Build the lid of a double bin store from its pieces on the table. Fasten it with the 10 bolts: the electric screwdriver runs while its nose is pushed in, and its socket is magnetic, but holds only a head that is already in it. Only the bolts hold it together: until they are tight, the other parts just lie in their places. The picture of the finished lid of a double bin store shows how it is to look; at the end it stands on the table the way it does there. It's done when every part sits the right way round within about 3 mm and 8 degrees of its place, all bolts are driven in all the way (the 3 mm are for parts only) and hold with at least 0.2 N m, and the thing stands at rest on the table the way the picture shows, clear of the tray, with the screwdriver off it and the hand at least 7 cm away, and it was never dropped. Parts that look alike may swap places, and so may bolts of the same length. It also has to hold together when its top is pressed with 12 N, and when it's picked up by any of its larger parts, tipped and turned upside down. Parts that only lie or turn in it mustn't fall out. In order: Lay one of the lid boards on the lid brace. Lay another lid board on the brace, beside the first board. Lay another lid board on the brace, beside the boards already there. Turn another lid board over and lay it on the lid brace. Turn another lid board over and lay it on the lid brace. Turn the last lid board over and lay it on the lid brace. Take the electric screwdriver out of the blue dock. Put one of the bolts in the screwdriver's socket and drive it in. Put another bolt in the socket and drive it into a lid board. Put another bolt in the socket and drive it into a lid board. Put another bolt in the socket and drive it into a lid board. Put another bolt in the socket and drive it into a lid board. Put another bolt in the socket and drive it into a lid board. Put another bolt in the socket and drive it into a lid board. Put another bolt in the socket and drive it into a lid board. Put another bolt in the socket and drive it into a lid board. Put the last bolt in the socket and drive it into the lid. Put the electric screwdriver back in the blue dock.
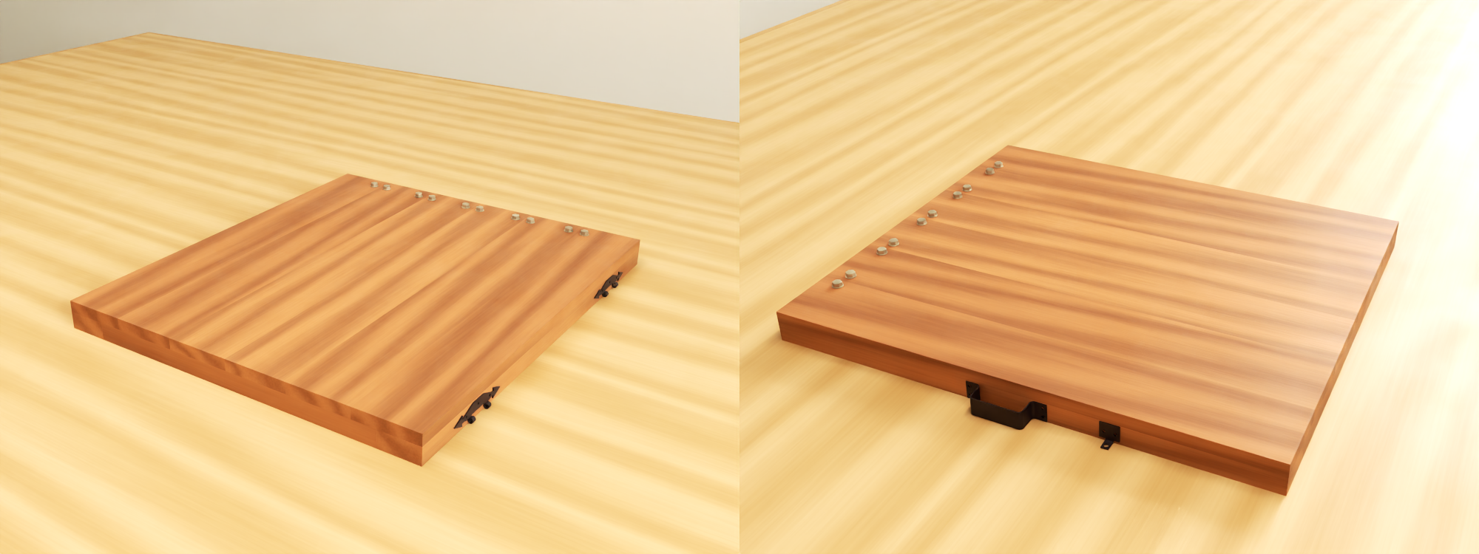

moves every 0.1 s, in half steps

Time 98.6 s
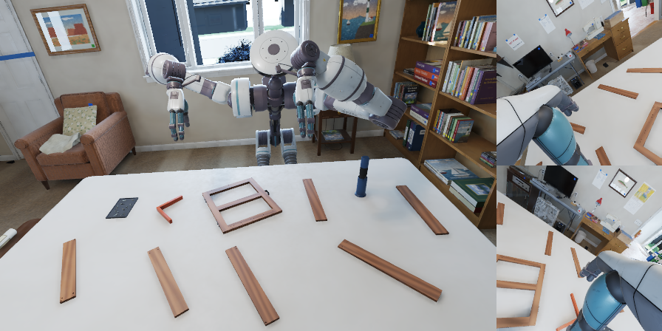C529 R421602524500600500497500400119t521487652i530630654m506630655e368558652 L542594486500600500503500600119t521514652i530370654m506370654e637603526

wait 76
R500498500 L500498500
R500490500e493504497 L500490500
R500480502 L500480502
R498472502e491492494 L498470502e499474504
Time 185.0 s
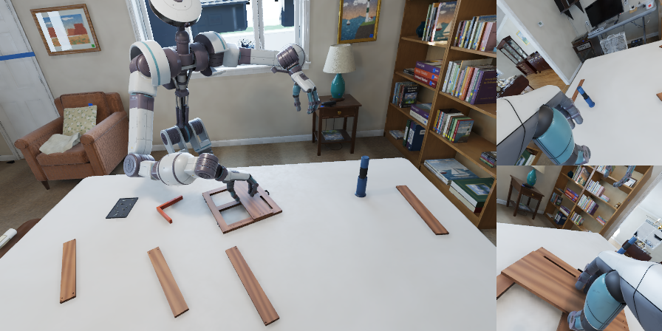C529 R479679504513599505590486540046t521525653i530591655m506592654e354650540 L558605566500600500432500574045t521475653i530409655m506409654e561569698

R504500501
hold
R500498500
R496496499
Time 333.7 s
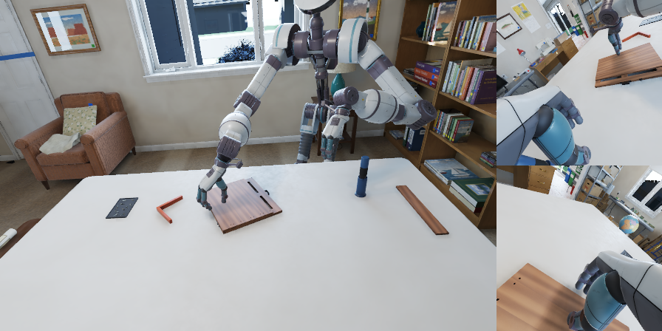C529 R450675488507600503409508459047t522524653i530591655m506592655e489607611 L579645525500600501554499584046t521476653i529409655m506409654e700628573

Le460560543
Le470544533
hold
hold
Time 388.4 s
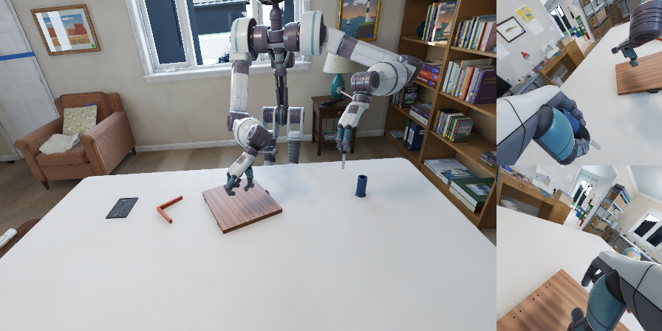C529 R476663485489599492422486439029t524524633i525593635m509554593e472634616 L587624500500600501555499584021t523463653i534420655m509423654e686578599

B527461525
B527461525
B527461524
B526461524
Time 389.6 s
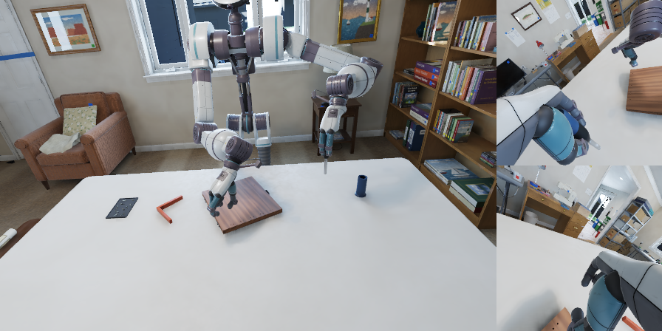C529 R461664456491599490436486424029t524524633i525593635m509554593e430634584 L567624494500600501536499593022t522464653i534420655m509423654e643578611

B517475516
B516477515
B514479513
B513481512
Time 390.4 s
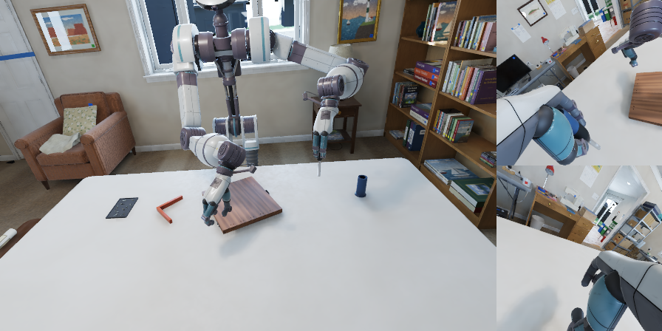C529 R457664445492599489442486420029t524524633i525593635m509554593e418634570 L560624490500600501530499595022t522464653i534420655m509423654e628578613

B503495503
hold
hold
hold
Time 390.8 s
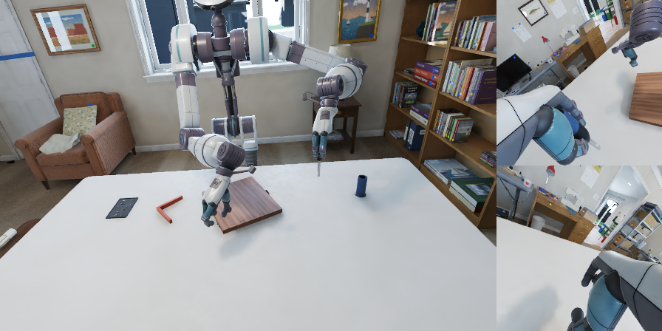C529 R457664444492599489442486419029t524524633i525593635m509554593e417634569 L560624490500600501529499596022t522464653i534420655m509423654e627577613

hold
hold
hold
hold
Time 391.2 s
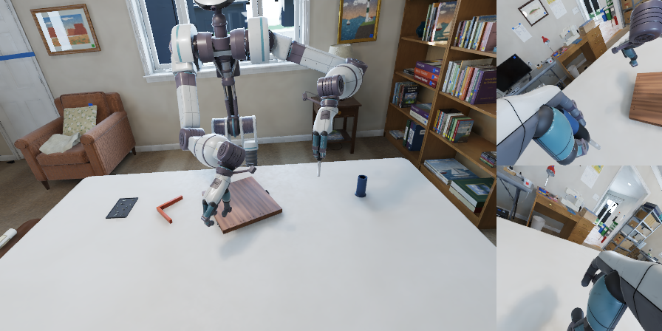C529 R457664444492599489442486419029t524524633i525593635m509554593e417634569 L560624490500600501529499596022t522464653i534420655m509423654e627577613

hold
Lt502469489
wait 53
Rt500501500i500498500
R495500503t500504500i500495500 L494496501
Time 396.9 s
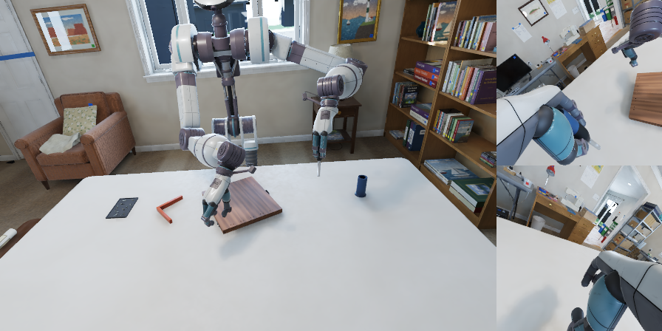C529 R457664445492599489442486419028t524525633i525592635m509554593e417634569 L560624490500600501529499596022t522464653i534420655m509423654e627577613

R485500507500498500500t500507500i501492500 L488496501
R470500514500496500500t500510500i501490500e459506509 L472496504497498503500
R456500522502494500500t500510500i501490500e430506509 L454498506495498505500
R437500530502492500500t500508500i501490500e402504512 L437504509493498508500
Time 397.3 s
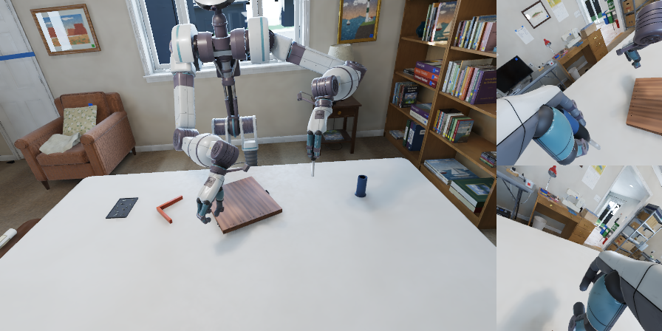C529 R450663448492599489445486417011t524536634i526580635m509554593e408635571 L552624491497600498528502596022t522464653i534420655m509423654e626580612

R422504537504488499500t500505500i501495500e384502520 L423510512492496510500
R413502541503486497500t500505500i501495500 L413512516490494510500
R407502544503484497500t500506500i501496500e410514556 L410516517490494510500
R408504546503484497500t500496499i500497499 L408520517490496512500
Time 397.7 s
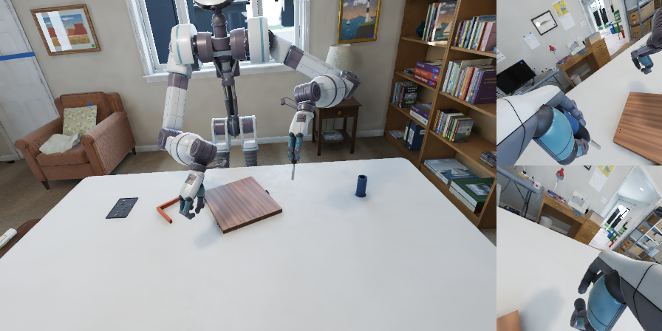C529 R431664457494599490455488412001t524542634i527573635m509554593e386637579 L533628494490599491524511597022t522464653i534420655m509423654e620593612

R407502544504484499500t500503496i501491496m500500497 L408522517488496513500
R407502542504484499500t501511494i502486493m500499496 L408524517488494513500
R405504543504484499500t502517492i503484491m500499496 L407526516488494513500
R405504543504484499500t502512496i502492496m500500496e404482557 L407526516488494513500
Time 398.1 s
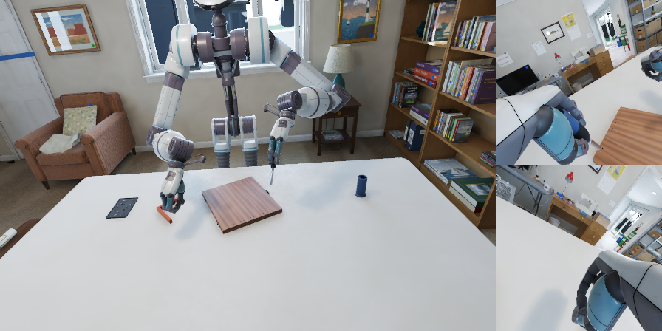C529 R411665466495599491466490407000t525548629i530563631m509553589e366637592 L513633497481596482518522596022t522464653i534420655m509423654e608610613

R407502544504484499500t499497503i498509505m500501504 L408530517488494513500
R409502544504484499500t499497504i498509505 L405528516488494513500
R409502544503484497500 L406530518488496513500
R407504542503484497500t500498501i499502501e408456558 L411528515490496510500
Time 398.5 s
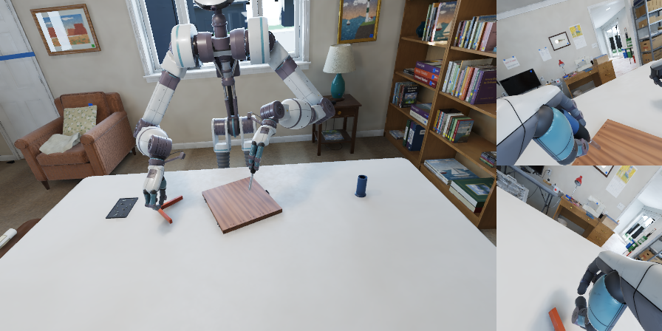C529 R391665476496600493477492403000t524545633i528572636m509554593e347631605 L492639500473592473512531594022t522464653i534420655m509423654e591628618

R407502542503484497500t500499500 L415526516490496510500
R407502544504484499500i499500500 L427522511492496510500
R409504546504484499500 L443520510495496505500
R409504544503484497500 L464510505497498503500
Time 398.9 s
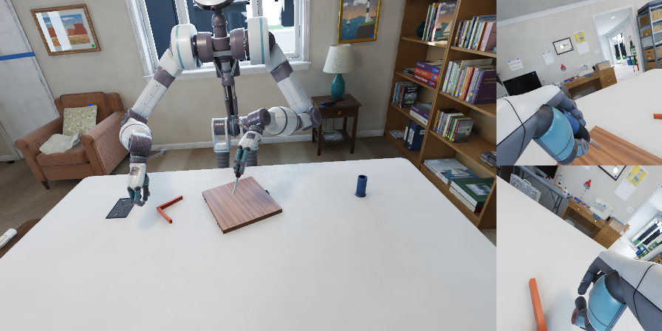C529 R371666485497600495490495401000t524545633i527572636m509555593e328619617 L477644502469589468507536593021t522464653i534420655m509423654e575640623

R409504542503484497500 L480506504
R407504542502484500500 L492502502
R407504542502484500500
R409504542503484497500
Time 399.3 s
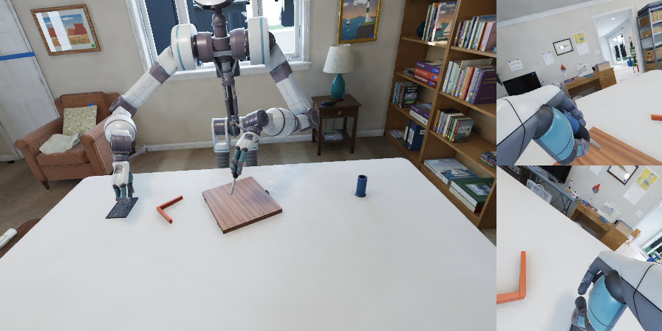C529 R351667495498600496502496400000t524545633i527572636m509555593e313603629 L476644502468589467507537593021t522464653i534420655m509423654e572641623

R407502542503484497500
R407502542503484497500
R409502542503484497500
R411502541504486499500
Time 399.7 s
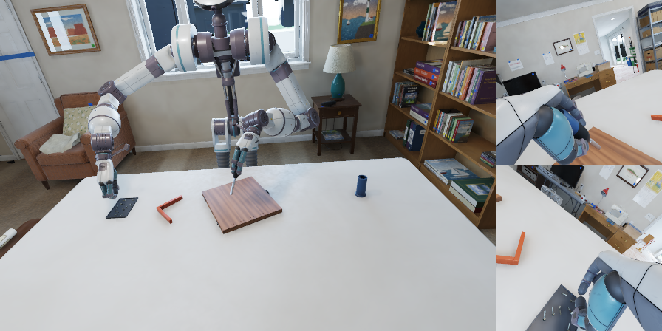C529 R331667504500600498514498401000t524545633i527572636m509555593e301583636 L476644502468589467507537593021t522464653i534420655m509423654e572641623

R415502541504488499500
R427504534502488500500
R444504526502492500500
R463502518502496500500
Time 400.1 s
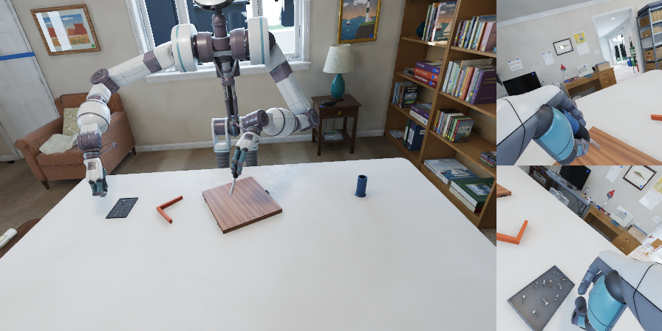C529 R317668510500600500521500402000t524545633i527572636m509555593e295567638 L476644502468589467507537593021t522464653i534420655m509423654e572641624

R478500511
R489500506
hold
hold
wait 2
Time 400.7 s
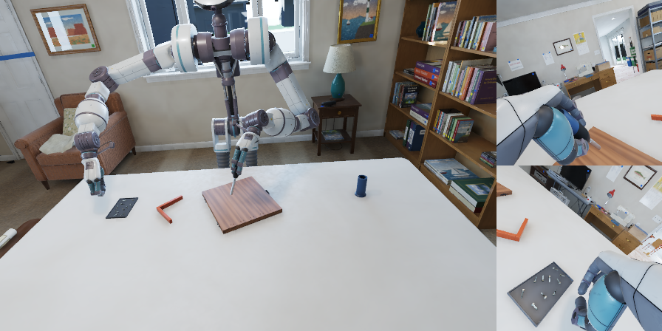C529 R315668512500600500522500402000t524545633i527572636m509555593e295564638 L476644502468589467507537593021t522464653i534420655m509423654e572641623

hold
hold
R500500500
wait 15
Li498518494
hold
hold
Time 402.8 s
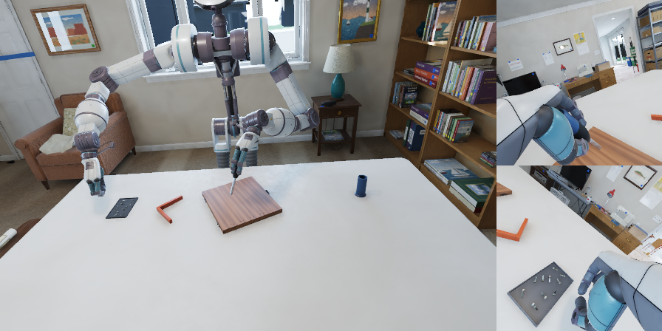C529 R315668512500600500522500402000t524545633i527572636m509555593e295564638 L476644502468589467507537593021t522464653i535421655m509423654e572641623

hold
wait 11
R502500500500498500500t500499500i500501500 Lt503469489
R505504495
R508508490500496500500i500501500
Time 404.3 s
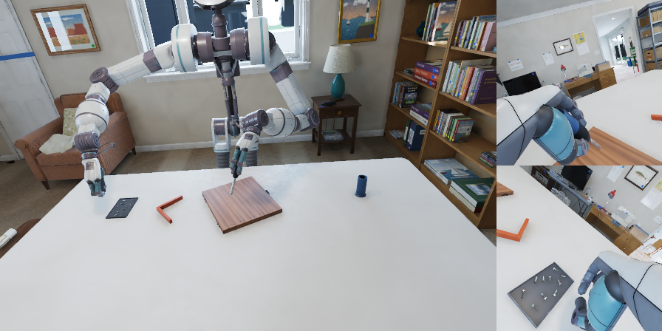C529 R316669511500600500523500403000t524544633i527572636m509555593e295565638 L476644502468589467507537593021t522464653i535421655m509423654e572641623

R515512483500492500500
R521516475500488500500
R530522467500484500500
R534524460500478500500
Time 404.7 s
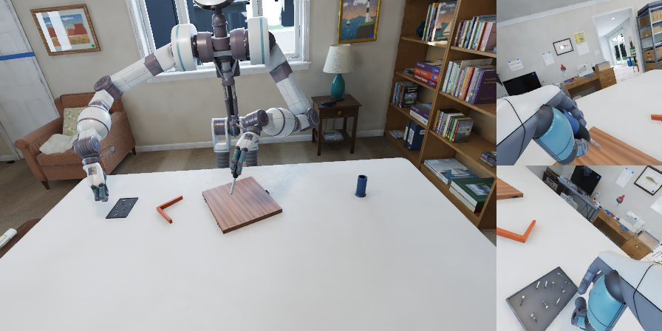C529 R321673505500600500533500406000t524544633i527573636m509555593e298576635 L476644502468589467507537593021t522464653i535421655m509423654e572641623

R538526457500474500500
R538526457498474500500
R538526459498476500500
R537524462500478500500
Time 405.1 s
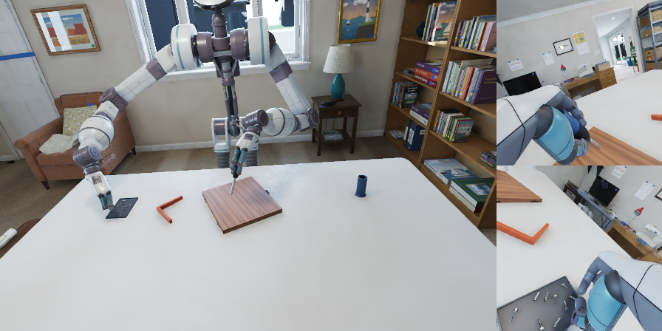C529 R329678496500600500550500414000t524544633i527573636m509555593e305590626 L476644502468589467507537593021t522464653i535421655m509423654e572641623

R530520469500482500500
R523514475498488500500
R517510484500494500500
R510506490500498500500
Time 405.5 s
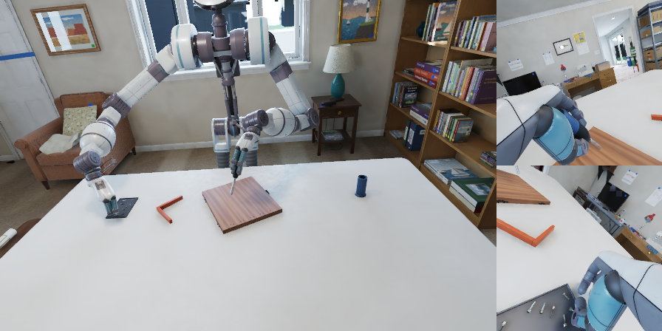C529 R334681491500600500557500418000t524544633i527573636m509555593e310597619 L476644502468589467507537593021t522464653i535421655m509423654e572641623

hold
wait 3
Lt503469489
R500500500
Li496518494
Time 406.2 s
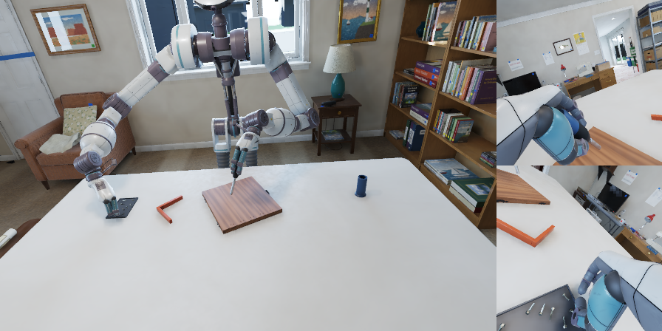C529 R334682491500600499557499418000t524544633i527573636m509555593e310597619 L476644502468589467507537593021t522464653i535421655m509423654e572641623

hold
hold
Lt503469489
hold
